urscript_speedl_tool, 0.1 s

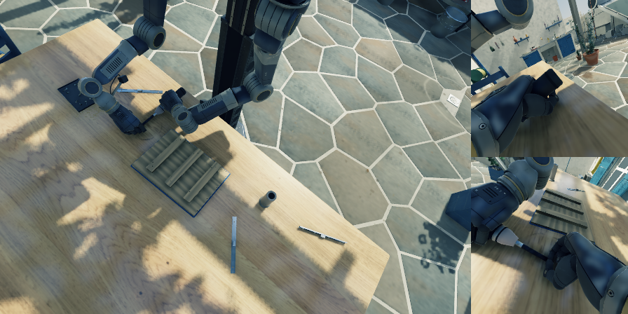R -243 910 539, 25 95 21, 69 -2 -72, 0, tips 17 39 106, 19 53 108, 7 44 67, -10 42 60, -22 40 54. L -128 914 693, -9 86 51, 62 45 -65, 0, tips 36 -65 102, 20 -35 71, 5 -34 71, -9 -29 67, -21 -28 66. Base. Camera 907, 15 89 42, 99 -17 0

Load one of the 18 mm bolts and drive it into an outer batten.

speedl(in_tool([0.000, 0.000, 0.000, 0.00, 0.00, 0.00]), a=5) # right
rq_move(252) # right
set_thumb([-0.002, -0.011, 0.000]) # right
set_index([-0.002, 0.012, 0.000]) # right
set_middle([0.000, 0.000, 0.000]) # right
set_ring([0.000, 0.000, 0.000]) # right
set_little([0.000, 0.000, 0.000]) # right
speedl(in_tool([0.000, 0.000, 0.000, 0.00, 0.00, 0.00]), a=5) # left
rq_move(255) # left
set_thumb([0.000, 0.000, 0.000]) # left
set_index([0.000, 0.000, 0.000]) # left
set_middle([0.000, 0.000, 0.000]) # left
set_ring([0.000, 0.000, 0.000]) # left
set_little([0.000, 0.000, 0.000]) # left
set_base([0.000, 0.000, 0.00])
